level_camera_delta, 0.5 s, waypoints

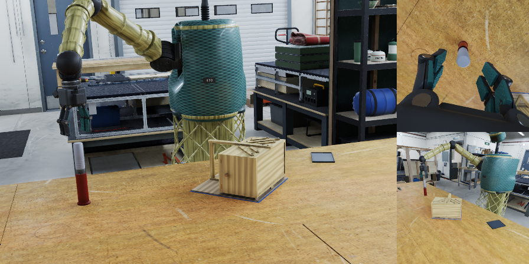R -445 351 1648, 0 100 -1, 70 1 71, 70. Base. Camera 626, -1 22 97, 100 5 0

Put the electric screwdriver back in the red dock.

R501490499 B500500500
